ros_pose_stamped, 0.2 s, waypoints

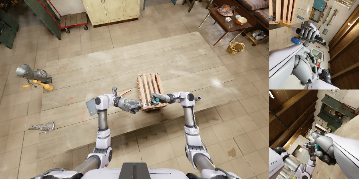R 309 -96 346, -75 64 17, 66 74 9, 0, tips 68 94 79, 21 32 68, 5 29 62, -10 28 59, -27 39 71. L 297 -13 404, -47 -43 77, -4 89 46, 2, tips 16 -34 109, 22 -58 110, 5 -44 74, -11 -40 66, -27 -37 59. Base. Head 0 69. Camera 216 0 869, 36 0 -93, 0 -100 0
right_pose: {position: {x: 0.3092, y: -0.0964, z: 0.3463}, orientation: {x: -0.196, y: -0.614, z: -0.300, w: 0.703}}
right_gripper: {position: 0.0000}
right_thumb: {thumb_x: 0.0685, thumb_y: 0.0939, thumb_z: 0.0795}
right_index: {index_x: 0.0206, index_y: 0.0320, index_z: 0.0684}
right_middle: {middle_x: 0.0050, middle_y: 0.0289, middle_z: 0.0617}
right_ring: {ring_x: -0.0103, ring_y: 0.0279, ring_z: 0.0595}
right_little: {little_x: -0.0271, little_y: 0.0391, little_z: 0.0710}
left_pose: {position: {x: 0.2967, y: -0.0131, z: 0.4038}, orientation: {x: 0.237, y: -0.241, z: -0.037, w: 0.941}}
left_gripper: {position: 0.0016}
left_thumb: {thumb_x: 0.0157, thumb_y: -0.0343, thumb_z: 0.1088}
left_index: {index_x: 0.0219, index_y: -0.0585, index_z: 0.1097}
left_middle: {middle_x: 0.0050, middle_y: -0.0435, middle_z: 0.0742}
left_ring: {ring_x: -0.0113, ring_y: -0.0400, ring_z: 0.0656}
left_little: {little_x: -0.0270, little_y: -0.0372, little_z: 0.0592}
base: {forward: 0.0000, left: 0.0000, turn_left: 0.000}
head: {pan: -0.001, tilt: 1.202}

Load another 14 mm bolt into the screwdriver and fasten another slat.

right_pose: {position: {x: 0.3093, y: -0.0966, z: 0.3453}, orientation: {x: -0.195, y: -0.616, z: -0.299, w: 0.702}}
right_gripper: {position: 0.0004}
right_thumb: {thumb_x: 0.0642, thumb_y: 0.0951, thumb_z: 0.0796}
right_index: {index_x: 0.0206, index_y: 0.0340, index_z: 0.0640}
right_middle: {middle_x: 0.0050, middle_y: 0.0328, middle_z: 0.0583}
right_ring: {ring_x: -0.0103, ring_y: 0.0312, ring_z: 0.0556}
right_little: {little_x: -0.0273, little_y: 0.0401, little_z: 0.0685}
left_pose: {position: {x: 0.2968, y: -0.0131, z: 0.4038}, orientation: {x: 0.237, y: -0.241, z: -0.037, w: 0.941}}
left_gripper: {position: 0.0015}
left_thumb: {thumb_x: 0.0157, thumb_y: -0.0344, thumb_z: 0.1088}
left_index: {index_x: 0.0222, index_y: -0.0583, index_z: 0.1099}
left_middle: {middle_x: 0.0050, middle_y: -0.0435, middle_z: 0.0743}
left_ring: {ring_x: -0.0115, ring_y: -0.0400, ring_z: 0.0654}
left_little: {little_x: -0.0273, little_y: -0.0375, little_z: 0.0589}
